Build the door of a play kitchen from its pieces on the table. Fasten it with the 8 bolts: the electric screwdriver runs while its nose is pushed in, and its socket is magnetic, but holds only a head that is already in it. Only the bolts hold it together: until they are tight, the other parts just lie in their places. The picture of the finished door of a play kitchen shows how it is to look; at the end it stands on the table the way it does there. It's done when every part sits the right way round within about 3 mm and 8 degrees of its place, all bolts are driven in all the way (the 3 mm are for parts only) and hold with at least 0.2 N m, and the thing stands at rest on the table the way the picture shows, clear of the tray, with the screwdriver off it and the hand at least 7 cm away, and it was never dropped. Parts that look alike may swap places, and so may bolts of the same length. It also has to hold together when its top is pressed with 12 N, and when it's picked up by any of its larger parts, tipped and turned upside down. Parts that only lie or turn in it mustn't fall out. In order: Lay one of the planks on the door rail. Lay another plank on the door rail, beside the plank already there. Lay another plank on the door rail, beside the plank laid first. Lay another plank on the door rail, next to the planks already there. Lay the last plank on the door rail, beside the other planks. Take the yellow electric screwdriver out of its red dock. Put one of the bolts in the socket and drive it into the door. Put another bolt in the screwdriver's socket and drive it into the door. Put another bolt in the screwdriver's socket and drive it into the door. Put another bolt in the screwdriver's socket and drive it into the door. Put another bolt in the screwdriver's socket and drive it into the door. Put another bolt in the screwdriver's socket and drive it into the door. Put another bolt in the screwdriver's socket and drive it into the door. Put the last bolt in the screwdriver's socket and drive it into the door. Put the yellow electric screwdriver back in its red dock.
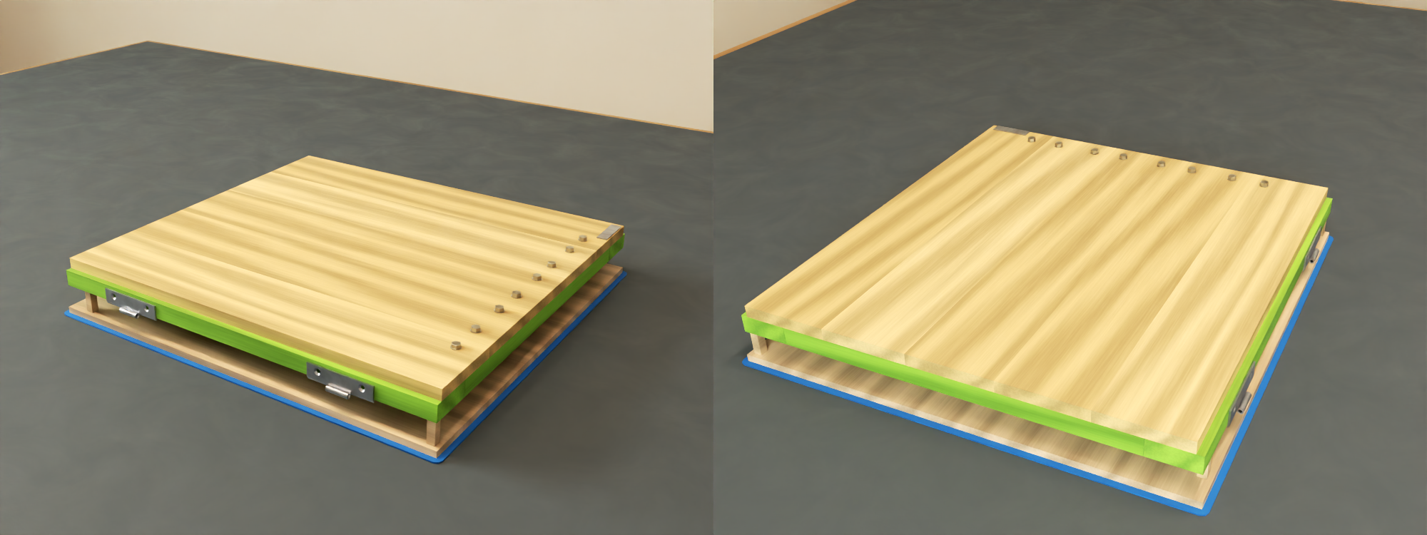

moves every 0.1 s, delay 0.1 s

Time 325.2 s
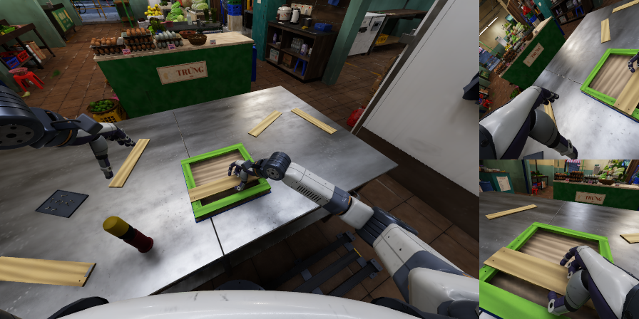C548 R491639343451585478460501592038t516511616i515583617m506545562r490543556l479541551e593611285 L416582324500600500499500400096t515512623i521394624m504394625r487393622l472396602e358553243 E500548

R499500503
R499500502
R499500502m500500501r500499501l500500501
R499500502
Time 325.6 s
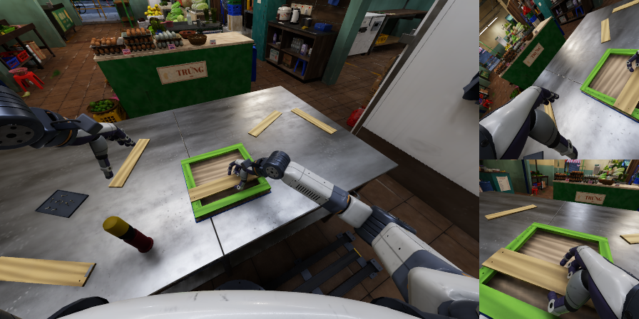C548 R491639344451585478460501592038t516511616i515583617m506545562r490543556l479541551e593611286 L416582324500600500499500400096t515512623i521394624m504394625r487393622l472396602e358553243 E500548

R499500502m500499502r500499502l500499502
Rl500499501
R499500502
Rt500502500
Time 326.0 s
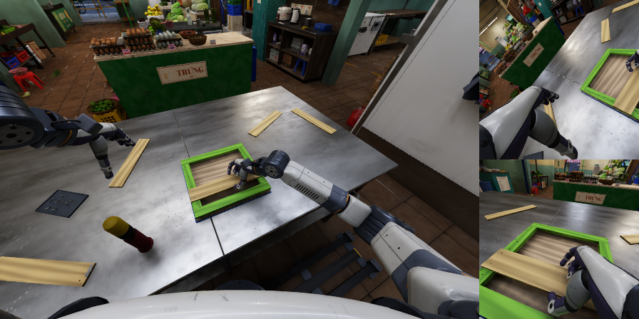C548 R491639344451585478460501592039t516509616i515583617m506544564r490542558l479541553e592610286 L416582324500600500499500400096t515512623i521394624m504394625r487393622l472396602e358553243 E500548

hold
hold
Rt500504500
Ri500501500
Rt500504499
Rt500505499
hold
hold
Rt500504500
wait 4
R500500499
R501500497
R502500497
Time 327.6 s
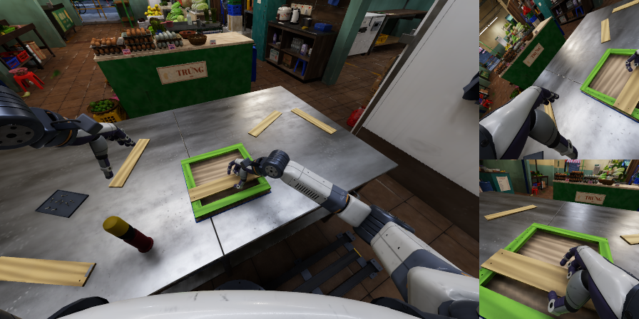C548 R491638344451585478460501592037t516512616i515583617m506544564r490542558l478541553e592611286 L416582324500600500499500400096t515512623i521394624m504394625r487393622l472396602e358553243 E500548

R501500498
hold
R500499499t500498500
R500495499
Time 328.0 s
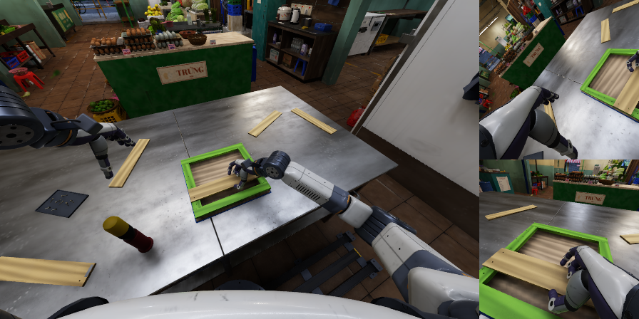C548 R491638343451585478460501592035t516514616i515583617m506544564r490542558l478541553e593611285 L416582324500600500499500400096t515512623i521394624m504394625r487393622l472396602e358553243 E500548

R501490499t500497500m500500502r500500501l500500501
R501484500t500497500m500500505r500499503l500499503
R501479500t499497500i500501500m500500506r500499505l500499505
R500475501m500500506r500499505l500499505
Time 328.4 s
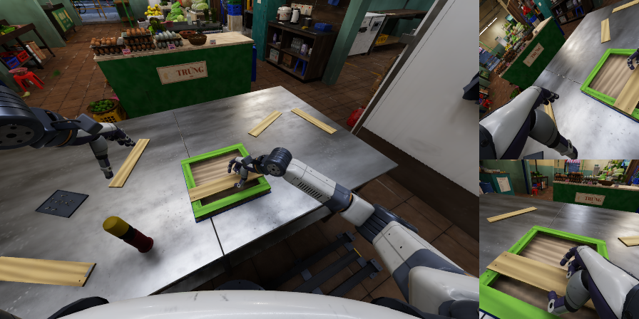C548 R491632343451585478460501592039t516510616i515584617m506544569r490541561l479540555e593609287 L416582324500600500499500400096t515512623i521394624m504394625r487393622l472396602e358553243 E500548

R500474501m500500505r500499504
R500483500r500499503l500500502
hold
hold
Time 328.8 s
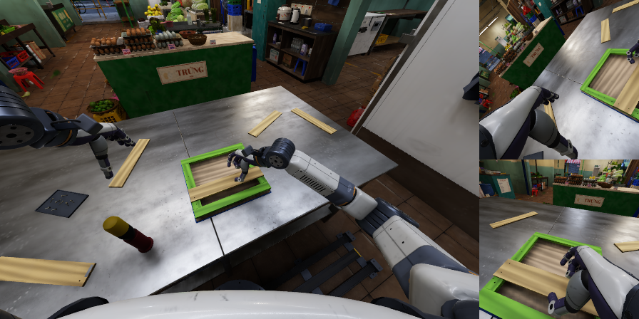C548 R491625343451585478460501592040t515509616i515584617m506544574r490540565l478539559e594606289 L417582324500600500499500400096t515512623i521394624m504394625r487393622l472396602e358553243 E500548

R500500500
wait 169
R500498500t500502498i500497495
R500487501t500503500i500498500
R500473502t501510499i501491499m500500498r500500498l500500499
R502461501500498500500t501516497i501486498m500500497r500500497l501500497
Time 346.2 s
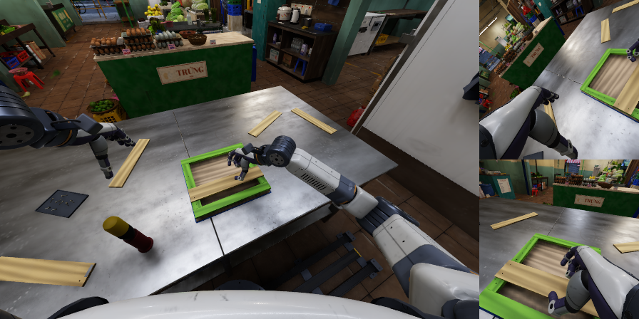C548 R491620343451585478460501592034t515513615i515581616m506544573r490540565l478539559e593604291 L416582324500600500499500400096t515512623i521394624m504394625r487393622l472396602e358553243 E500548

R507456499500496500500t501517495i502484495m500500497r500500497
R517461497500492500500t500510497i501491497m500500497r500500497l501501497
R527470495500486500500t499490498i499508497m500500503r500500502l500500502
R533481494500483500500t499484500i498515501r500500502l500499503
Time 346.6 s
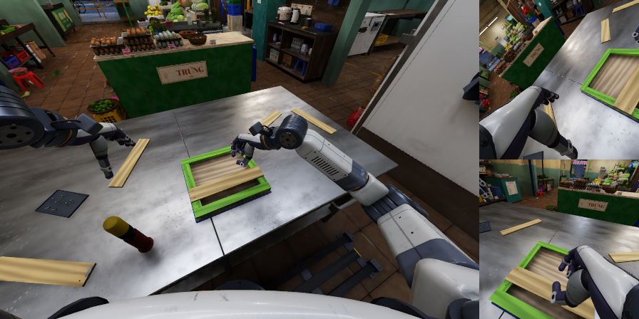C548 R498604342454585473450500586015t516526611i517568611m506544571r490540562l479540556e598596295 L417582324500600500499500400096t515512623i521394624m504394625r487393622l472396602e358553243 E500548

R534488495500482500500
R534492494500482500500t500494500r500500502
R534493494500482500500i500502500l500500501
R535492494499482500500
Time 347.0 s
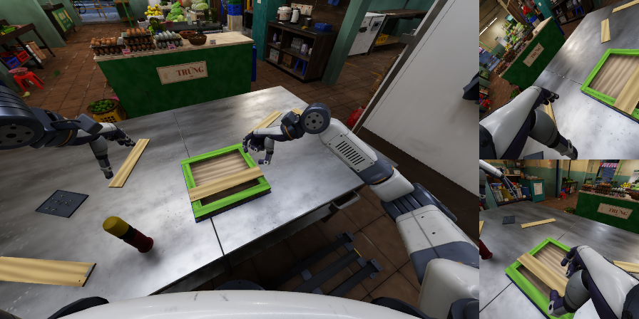C548 R511600339461585464432500573035t515513611i515581612m506544574r490540565l479539559e604593292 L417582324500600500499500400096t515512623i521394624m504394625r487393622l472396602e358553243 E500548

R535492495499482500500
R534491495500481500500
R533490495500481500500
R534491494500481500500
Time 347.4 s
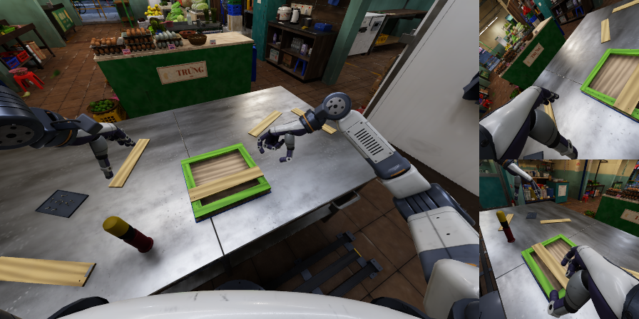C548 R528596336474585454413500550035t515512611i515581612m506544574r490540566l479539560e609589290 L416582324500600500499500400096t515512623i521394624m504394625r487393622l472396602e358553243 E500548

R534492494499482500500
R535492494499482499500
R535492494500482499500
R535492493500482500500e506486502
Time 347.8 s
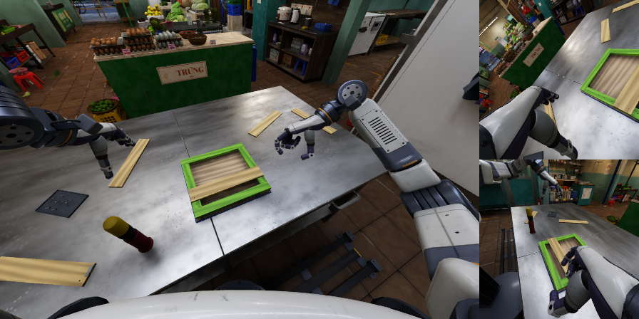C548 R543592333486585449403500525035t515512611i515581612m506544574r490540566l479539560e611585291 L416582324500600500499500400096t515512623i521394624m504394625r487393622l472396602e358553243 E500548

R534491493500482500500e509479501
R535491494500482499500e511474501
R534491495500482499500e509473502
R529493496499485500500e507478501
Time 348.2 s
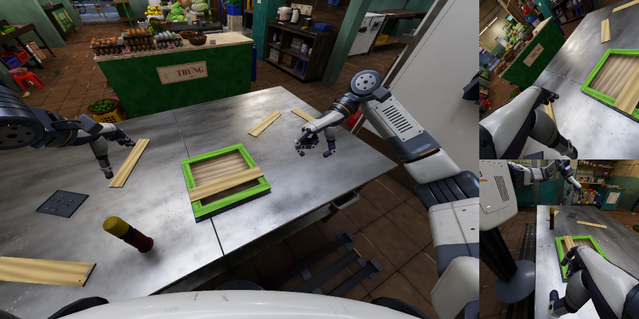C548 R558589331500585447400500500035t515512611i515581612m506544574r490540566l479539560e615576291 L416582324500600500499500400096t515512623i521394624m504394625r487393622l472396602e358553243 E500548

R521495496499488500500e505482500
R512498497
R504499499500497499500
hold
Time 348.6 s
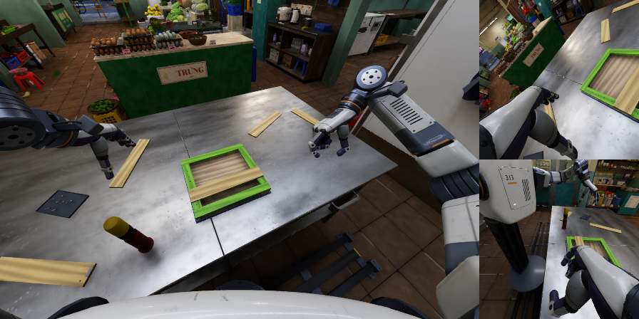C548 R564588330506585447401500488035t515512611i515581612m506544574r490540566l479539560e616571291 L417583324500600500499500400096t515512623i521394624m504394625r487393622l472396602e358553243 E500548

R500500501500500500500
hold
R500500500
hold
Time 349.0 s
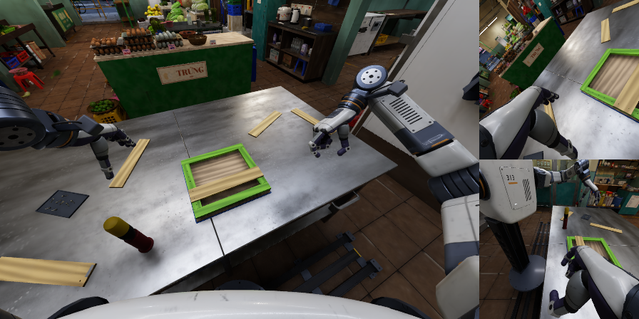C548 R564588330506585447401500488035t515512611i515581612m506544574r490540566l479539560e616571291 L416583324500600500499500400096t515512623i521394624m504394625r487393622l472396602e358553243 E500548

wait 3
B500501502
B499502508
B498504516
B497507524
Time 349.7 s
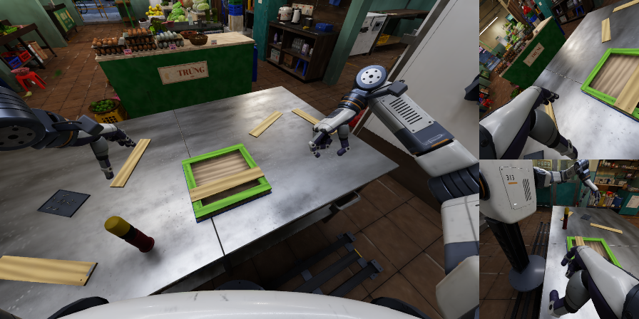C548 R564588330506585447401500489035t515512611i515581612m506544574r490540566l479539560e615571292 L416583324499600500499500400096t515512623i521394624m504394625r487393622l472396602e357553242 E500548

B496509531
B495511538
B494514545
B494517551
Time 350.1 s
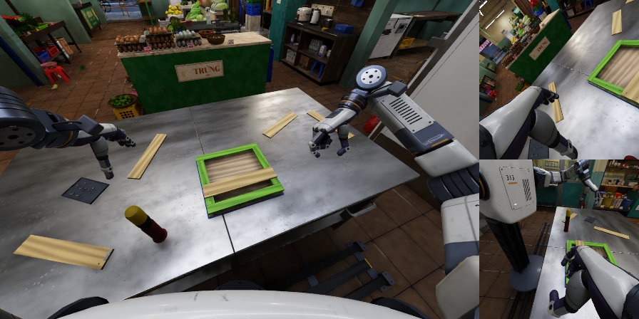C548 R564588330506585447401500488035t515512611i515581612m506544574r490540566l479539560e616572291 L416583324500600500499500400096t515512623i521394624m504394625r487393622l472396602e358553243 E500548

B494519556
B494521562
B495524568
B496527572
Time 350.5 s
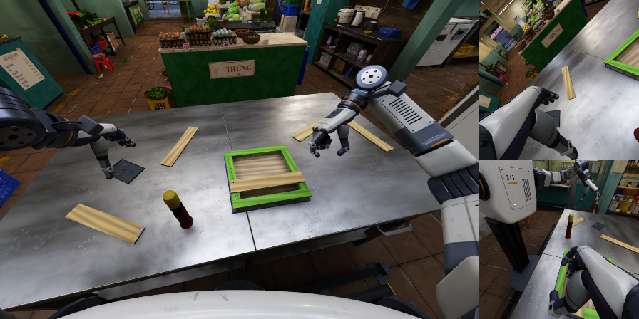C548 R564588330506585447401500488035t515512611i515581612m506544574r490540566l479539560e613572294 L416583324500600500499500400096t515512623i521394624m504394625r487393622l472396602e356553239 E500548

B496529576
B497531579
B500532581
B502532582
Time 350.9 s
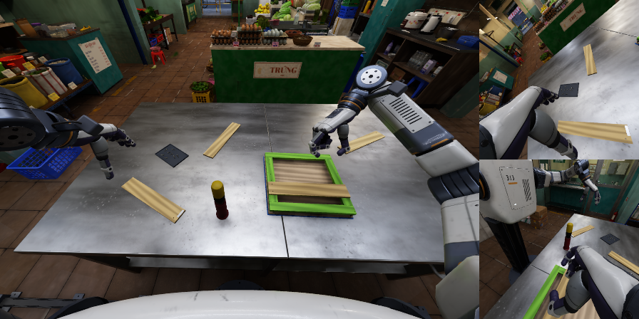C548 R564588330506585447401500488035t515512611i515581612m506544574r490540566l479539560e612572295 L416583324500600500499500400096t515512623i521394624m504394625r487393622l472396602e355553239 E500548

B504533584
B506533584
B508533584
B510532584
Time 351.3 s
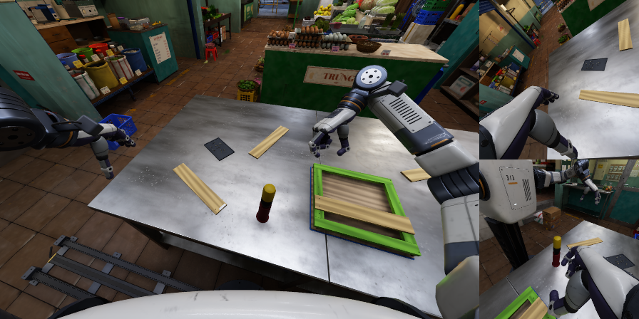C548 R564588330506585447401500488035t515512611i515581612m506544574r490540566l479539560e612571295 L416583324500600500499500400096t515512623i521394624m504394625r487393622l472396602e355553239 E500548

B511530582
B512528579
B514526576
B515524573
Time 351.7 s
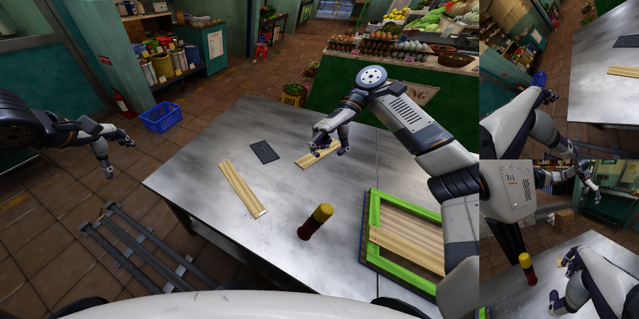C548 R564588330506585447401500488035t515512611i515581612m506544574r490540566l479539560e613571295 L417583324500600500499500400096t515512623i521394624m504394625r487393622l472396602e356553240 E500548

B514520567
B514518563
B513515558
B512513553
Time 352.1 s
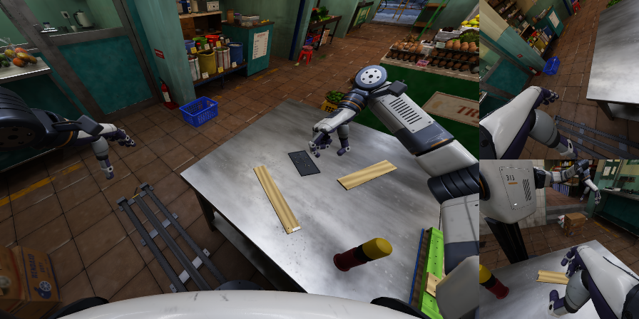C548 R564588330506585447401500488035t515512611i515581612m506544574r490540566l479539560e614571294 L417583324500600500499500400096t515512623i521394624m504394625r487393622l472396602e357553241 E500548

B511511546
B510509539
B508507532
B506505526
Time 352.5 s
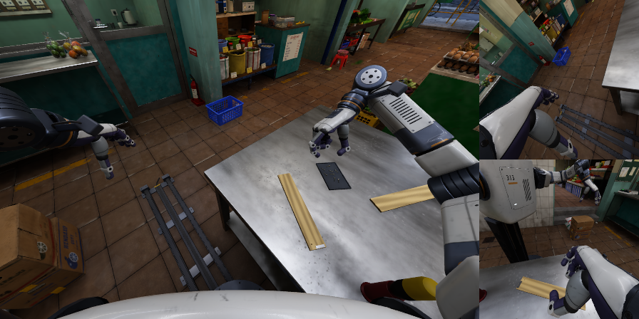C548 R564588330506585447401500488035t515512611i515581612m506544574r490540566l479539560e616571291 L417583324500600500499500400096t515512623i521394624m504394625r487393622l472396602e358553243 E500548

B505503518
B503502510
hold
hold
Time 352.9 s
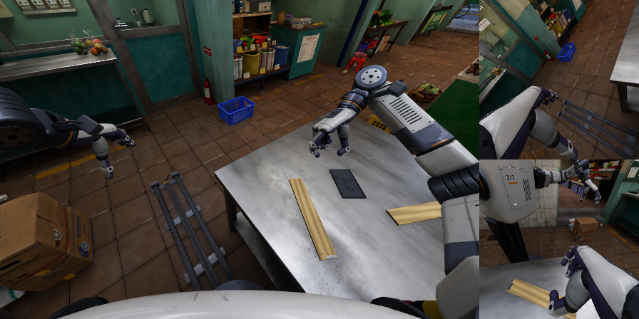C548 R564588330506585447401500488035t515512611i515581612m506544574r490540566l479539560e616571291 L417583324500600500499500400096t515512623i521394624m504394625r487393622l472396602e358553243 E500548

hold
hold
hold
hold
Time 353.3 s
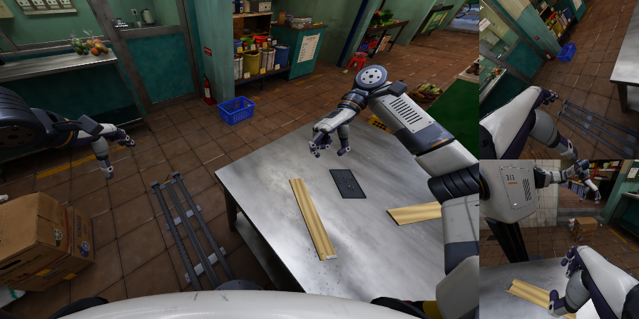C548 R564588330506585447401500488035t515512611i515581612m506544574r490540566l479539560e616572291 L416583324500600500499500400096t515512623i521394624m504394625r487393622l472396602e358553243 E500548

hold
hold
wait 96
R500505499
R500517497e506498494
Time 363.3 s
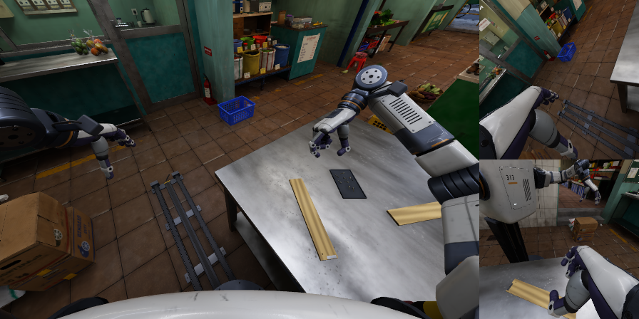C548 R564588330506585447401500488035t515512611i515581612m506544574r490540566l479539560e616572291 L417583324500600500499500400096t515512623i521394624m504394625r487393622l472396602e358553243 E500548

R501530496
R501539494
R499546493
R499548492e504515489
